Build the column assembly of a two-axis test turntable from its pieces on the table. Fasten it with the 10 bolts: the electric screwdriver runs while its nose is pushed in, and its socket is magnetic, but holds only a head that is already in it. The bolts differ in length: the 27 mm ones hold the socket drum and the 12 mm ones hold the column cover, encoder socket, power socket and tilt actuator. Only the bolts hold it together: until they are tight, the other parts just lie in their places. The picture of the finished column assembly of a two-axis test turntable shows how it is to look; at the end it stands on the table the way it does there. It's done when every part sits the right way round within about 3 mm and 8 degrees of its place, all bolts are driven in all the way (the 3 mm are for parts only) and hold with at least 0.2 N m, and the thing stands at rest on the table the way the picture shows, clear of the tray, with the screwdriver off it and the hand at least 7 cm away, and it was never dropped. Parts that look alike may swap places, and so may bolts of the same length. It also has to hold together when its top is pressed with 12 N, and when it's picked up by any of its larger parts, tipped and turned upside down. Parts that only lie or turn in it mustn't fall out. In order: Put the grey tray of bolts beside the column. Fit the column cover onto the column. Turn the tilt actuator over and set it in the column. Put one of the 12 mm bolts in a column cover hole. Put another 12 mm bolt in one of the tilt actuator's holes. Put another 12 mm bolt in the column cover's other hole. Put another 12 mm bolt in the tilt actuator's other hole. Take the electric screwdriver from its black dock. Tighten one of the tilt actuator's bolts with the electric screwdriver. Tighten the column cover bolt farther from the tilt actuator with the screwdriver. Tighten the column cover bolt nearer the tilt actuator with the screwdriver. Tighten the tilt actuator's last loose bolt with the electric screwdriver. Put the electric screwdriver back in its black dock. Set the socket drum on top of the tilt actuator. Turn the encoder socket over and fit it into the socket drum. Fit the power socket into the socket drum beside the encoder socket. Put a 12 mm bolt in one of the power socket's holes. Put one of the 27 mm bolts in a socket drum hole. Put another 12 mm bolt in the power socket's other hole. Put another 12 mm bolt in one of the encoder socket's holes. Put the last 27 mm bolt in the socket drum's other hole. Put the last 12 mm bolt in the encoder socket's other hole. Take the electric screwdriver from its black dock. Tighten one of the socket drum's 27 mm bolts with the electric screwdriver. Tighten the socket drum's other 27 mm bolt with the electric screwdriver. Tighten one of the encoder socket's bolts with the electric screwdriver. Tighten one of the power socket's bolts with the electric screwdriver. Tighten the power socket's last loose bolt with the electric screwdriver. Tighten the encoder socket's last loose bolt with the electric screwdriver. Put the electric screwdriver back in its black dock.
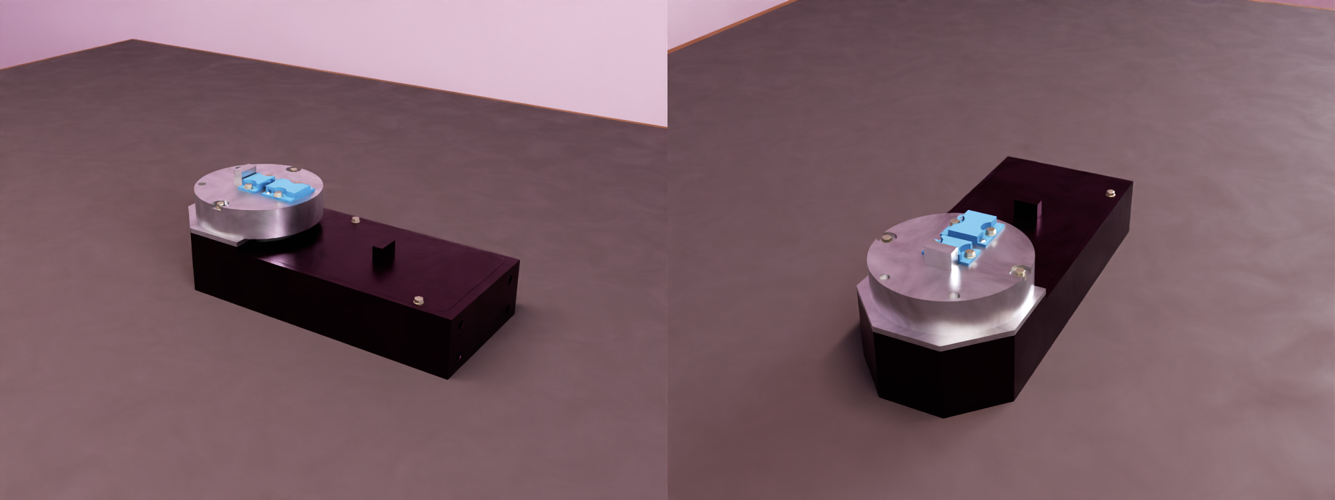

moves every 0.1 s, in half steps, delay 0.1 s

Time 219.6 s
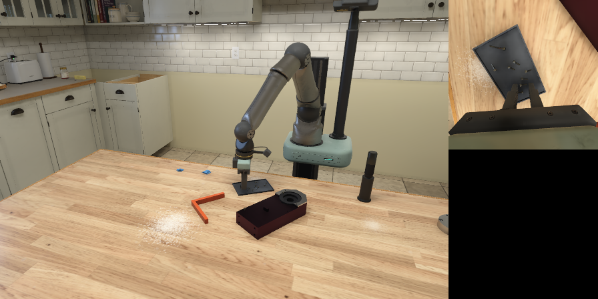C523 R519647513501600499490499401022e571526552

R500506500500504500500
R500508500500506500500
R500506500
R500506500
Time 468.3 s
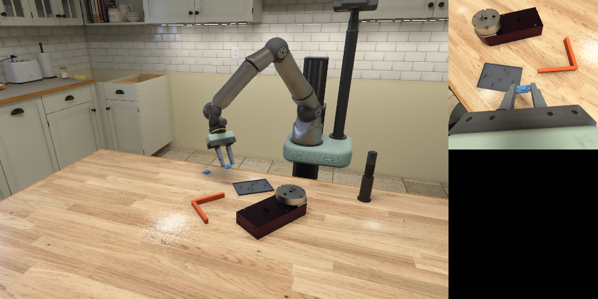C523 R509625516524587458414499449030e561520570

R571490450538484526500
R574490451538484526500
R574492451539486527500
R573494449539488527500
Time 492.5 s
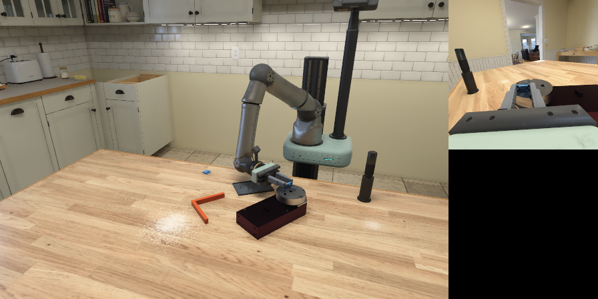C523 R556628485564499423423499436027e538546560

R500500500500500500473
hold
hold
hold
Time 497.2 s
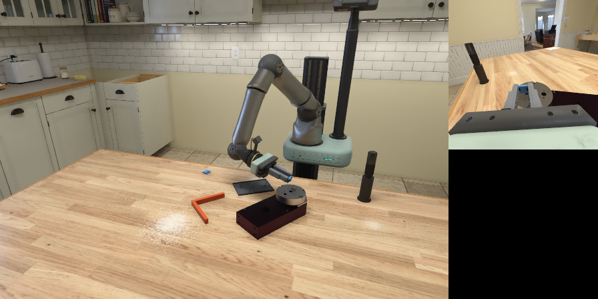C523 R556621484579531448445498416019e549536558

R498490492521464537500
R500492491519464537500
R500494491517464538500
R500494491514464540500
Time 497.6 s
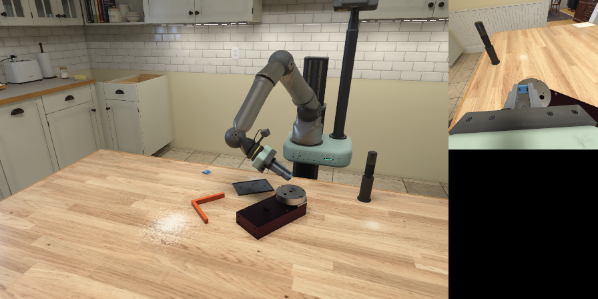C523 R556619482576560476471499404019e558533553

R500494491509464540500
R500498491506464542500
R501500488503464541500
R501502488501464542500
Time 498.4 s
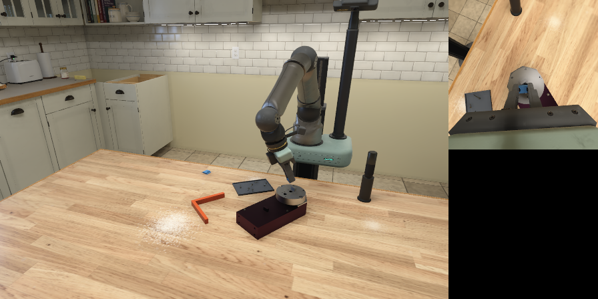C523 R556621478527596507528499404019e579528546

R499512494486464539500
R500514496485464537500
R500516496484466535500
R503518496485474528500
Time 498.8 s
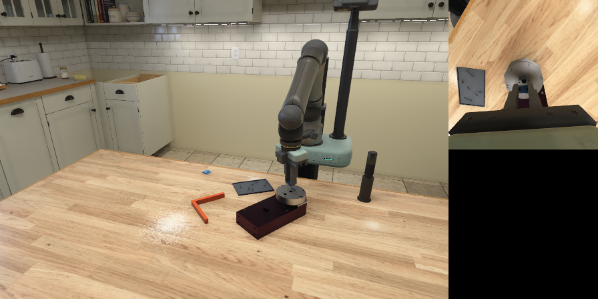C523 R556624477499600498553499415019e588522549

R502518499489482519500
R503516501492488511500
R504514503496494505500
R501512502
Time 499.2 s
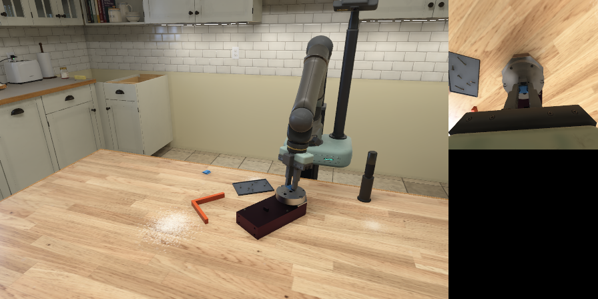C523 R557627477492599493559499419019e591521551

R500508500
R501504502
hold
hold
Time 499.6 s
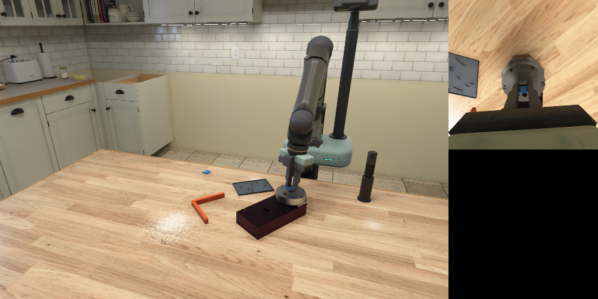C523 R557629478492599493559499419019e591521551

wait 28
R500502500501500502500
R500504500
R503506501
hold
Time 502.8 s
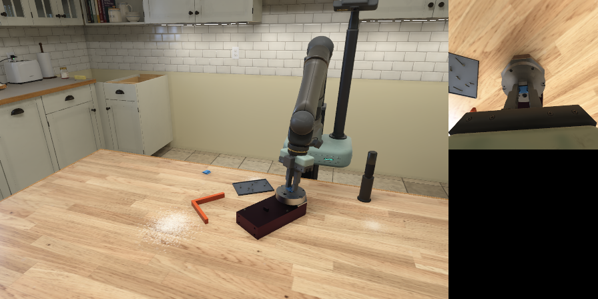C523 R557629478491599493559500419019e592521550

R503504501
R503504501
R503502501
R504500503
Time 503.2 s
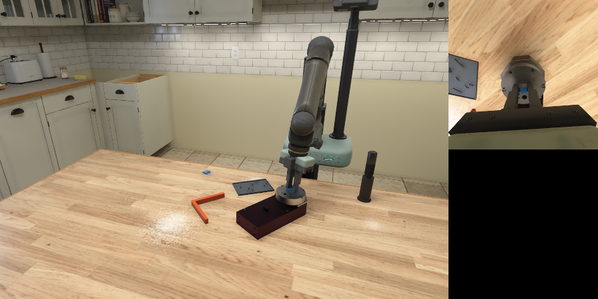C523 R558630478491599493559500419019e592521550

R504500503
R504502503503500496500
R504502503505500493500
R503502501507500492500
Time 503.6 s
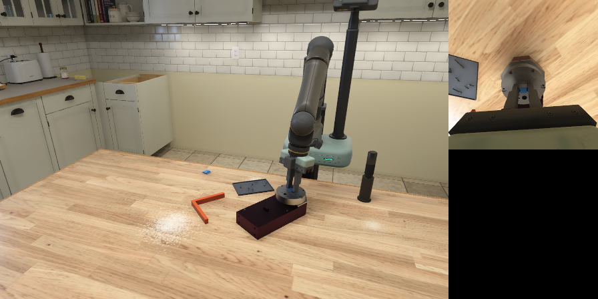C523 R558630478494600495559500419019e591522550

R501502502508500489500
R501502502508500489500
R501502502507500492500
R501504502504500495500
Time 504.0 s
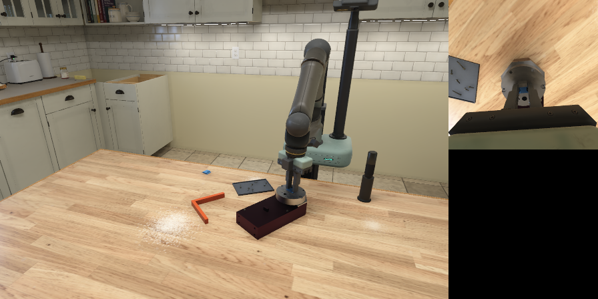C523 R558630478500600500559500419019e588524548

R500504500
hold
R500502500
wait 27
R500502500500500500518
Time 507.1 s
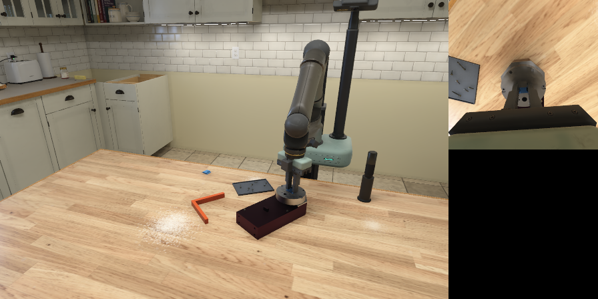C523 R558630478501600500559500419019e588524547

hold
hold
hold
hold
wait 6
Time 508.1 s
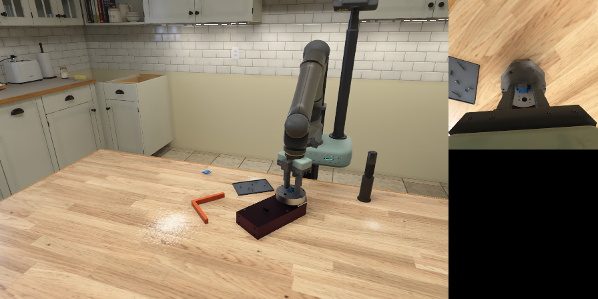C523 R558631478501600500559500419037e588524547

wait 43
R500498500
R500494500
R498490501
R493484504
R488480511
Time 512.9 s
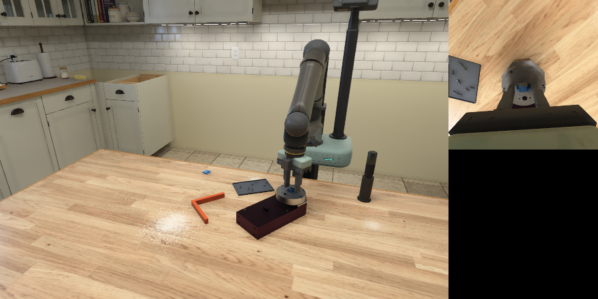C523 R556628478501600500559500419037e588523548

R478476523500498500500
R465478533502496499500
R453482544500496500500
R442490554500496500490
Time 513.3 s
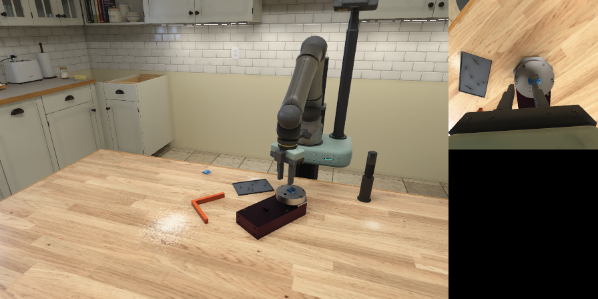C523 R548623487501600500561500421034e585520554

R434494560500494500500
R430500565500494500500
R429502568500494500500
R429506568502494499500
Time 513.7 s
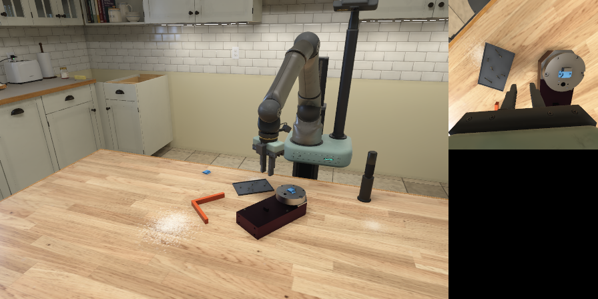C523 R532624501501600500565500424027e579517561

R428510566502494499500
R428512566500494500500
R429514568500494500500
R429514568501494502500
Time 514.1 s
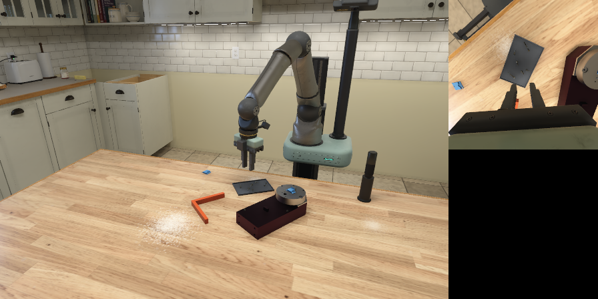C523 R516626516501600500568499427027e572517565

R428516566501494502500
R430518565500494500500
R430522565500494500500
R430522565500494500500
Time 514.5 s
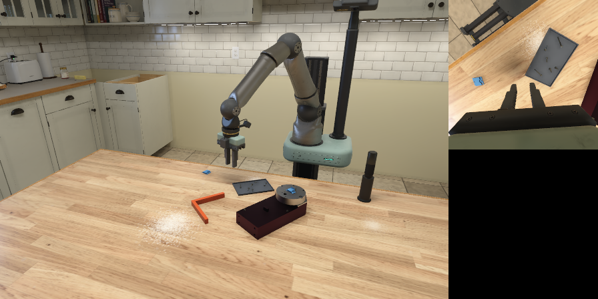C523 R502630529501600500571500430027e563519569

R432524564500496500500
R433528563500496500500
R435532558501494502500
R440538553501494502500
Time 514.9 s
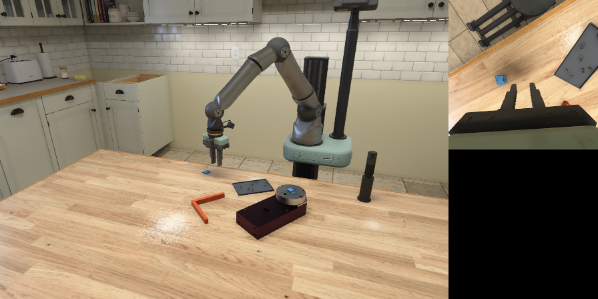C523 R485637545501600501575500434027e552524573

R453538544
R467536532500498500500
R480530519
R491524509
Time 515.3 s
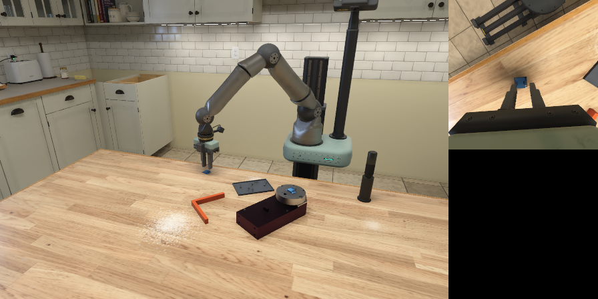C523 R479644551501600501576500435027e545529574

R497514504
R500508500
hold
hold
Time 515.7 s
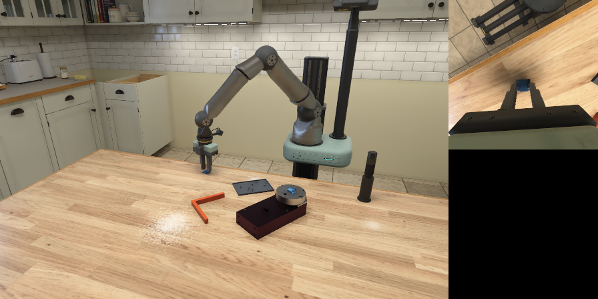C523 R479646551501600501576500435027e544530574

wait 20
R500502500
R500504500
R500506500498500501500
R500508500
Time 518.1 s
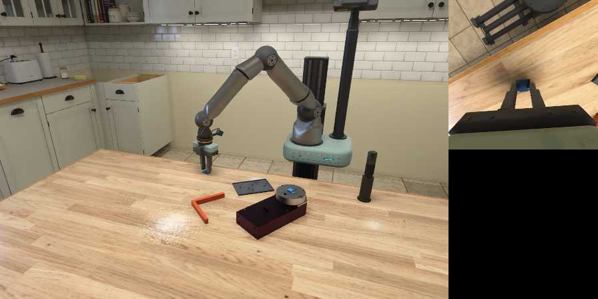C523 R479647551501600500576500435027e543530574

R500508500
R500508500
hold
R500502500
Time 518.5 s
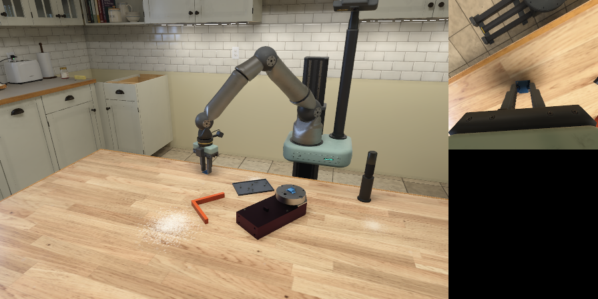C523 R478649551500600500576500435027e543531574

R500500500500500500473
R500500500
hold
hold
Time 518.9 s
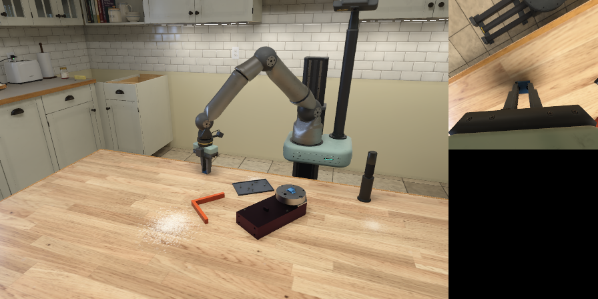C523 R479649551500600500576500435019e543531574

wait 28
R500496500
R502490499
R507482492
R514474484
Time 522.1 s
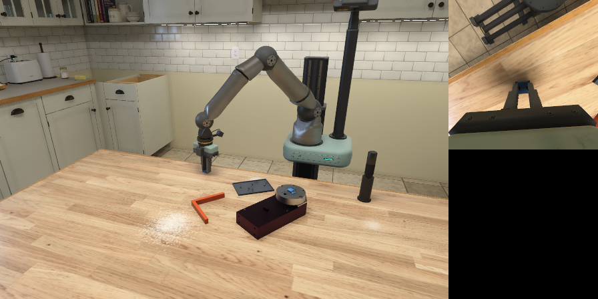C523 R480646550500600500576500435019e544530574

R526466471498502501500
R537462459498504501500
R549460446498504501500
R557462435498506501500
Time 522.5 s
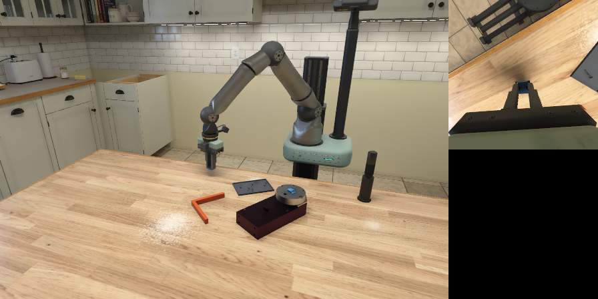C523 R487638542499600499574500433019e552524572

R562466432498506501500
R564470432498506501500
R561472431497506504500
R563474430497506504500
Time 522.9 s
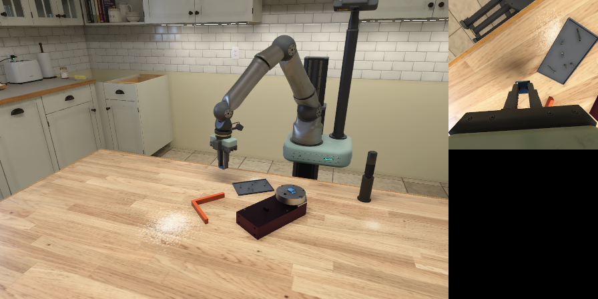C523 R503631524497600497570500429019e563519568

R563476430496506502500
R565480429496506502500
R565482429496506502500
R565482429498506501500
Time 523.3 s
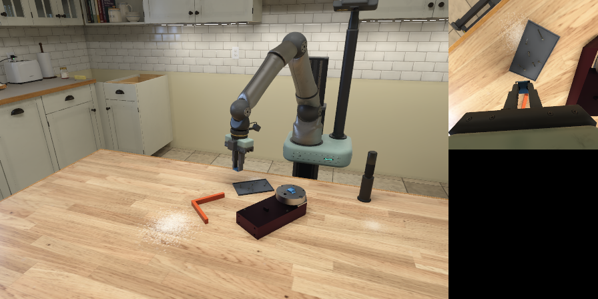C523 R516627510495600495567499426019e572517564

R566484426498506501500
R566488426497506504500
R567490428497506504500
R567492428496506502500
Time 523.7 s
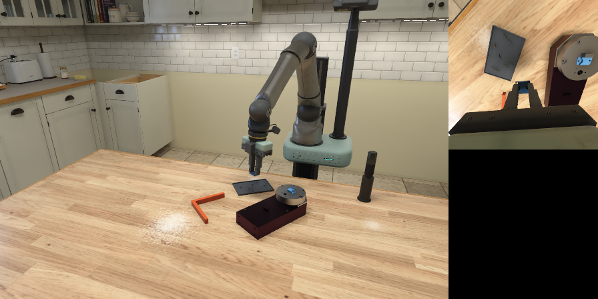C523 R531623494493600494563500423019e580518559

R565498429496506502500
R563502430497506504500
R557508435
R547514447498504501500
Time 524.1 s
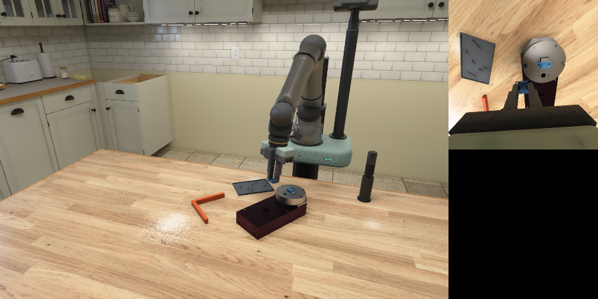C523 R546624477491599493560500420019e587521552

R533516463
R523516475
R512514487
R504510495
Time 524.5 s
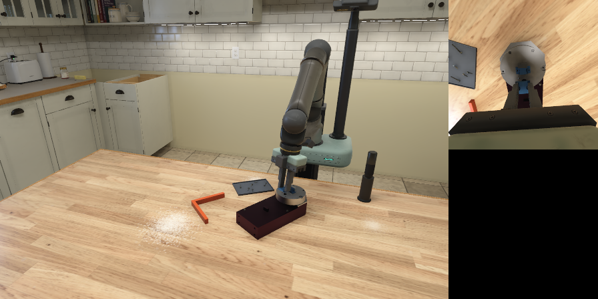C523 R550628472491599493559499419019e589524547

R500508500
R500506500
hold
hold
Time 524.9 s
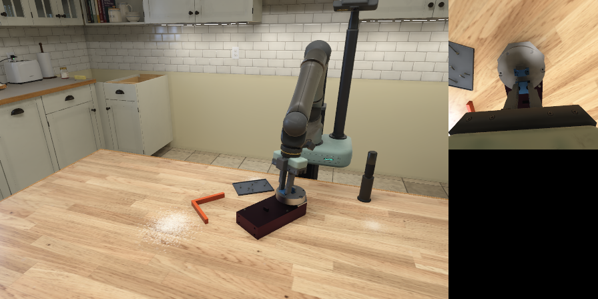C523 R550629472491599492559499419019e589525547

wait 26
R500502500501502502500
hold
R501504502
R501506502
R503506501
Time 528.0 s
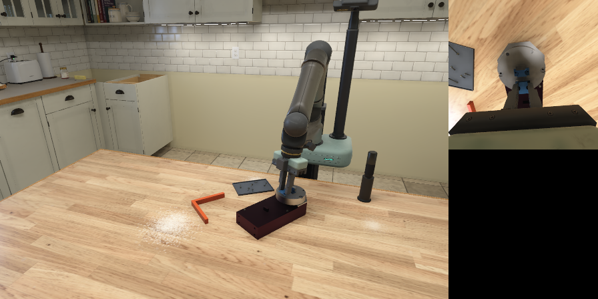C523 R550629473490599493559500419019e589525546

R504504503
R504504503
R504504503
hold
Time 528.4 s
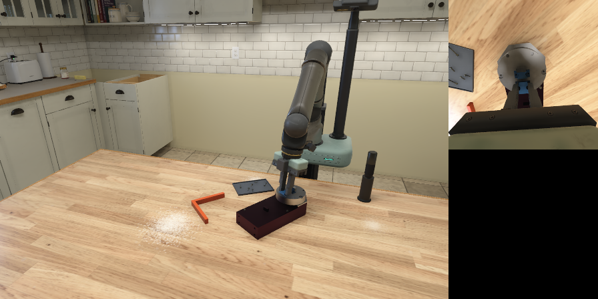C523 R551630473490599493559500419019e589525547

R504502503
R504502503503500496500
R504504503505500493500
R504504503508500489500
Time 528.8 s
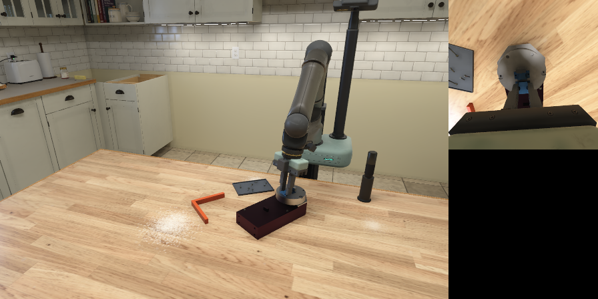C523 R551630473492599494558500419019e589525546

R503504501508500489500
R501504502508500489500
R501504502507500492500
hold
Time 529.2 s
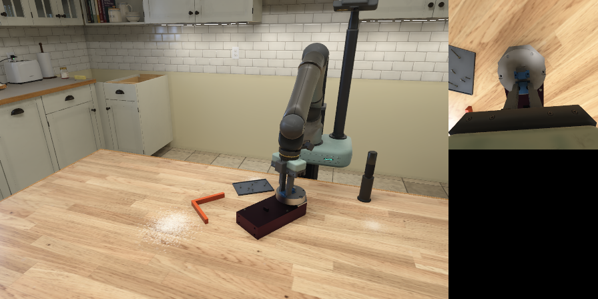C523 R551630473499600499558500419019e585528544

R500504500
hold
hold
hold
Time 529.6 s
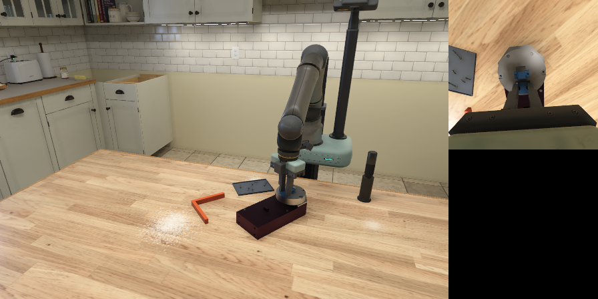C523 R551631473500600500558500419019e585528544

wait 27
R500504500500500500518
hold
hold
hold
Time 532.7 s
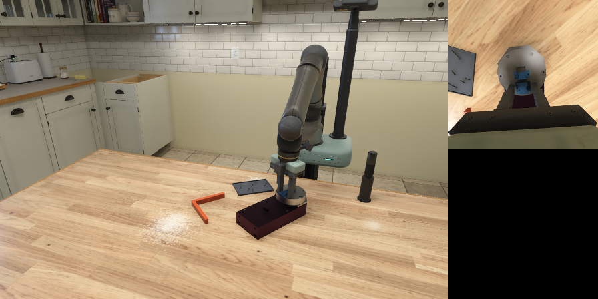C523 R551631473500600500558500419037e585528544

hold
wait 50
R500496500
R500494500
R497488504
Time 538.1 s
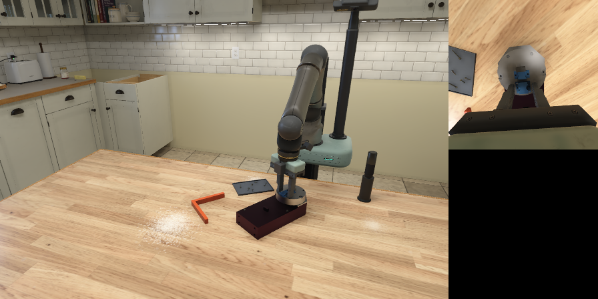C523 R551630473500600500558500419037e585528544

R494480510500498500500
R489476526500496500500
R483476542500494500500
R474482558498492501500
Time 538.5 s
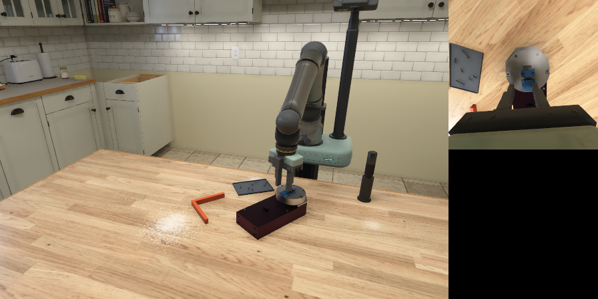C523 R548625479500600499561500421037e585524549

R467494573499490503476
R463508582499488503500
R461518587498486501500
R460526588498486501500
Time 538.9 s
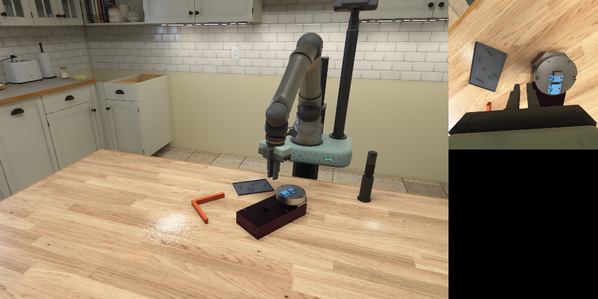C523 R539627499498600497569499427013e582517559

R461534583499488503500
R465542576499488503500
R467548573499488503500
R472550564498490501500
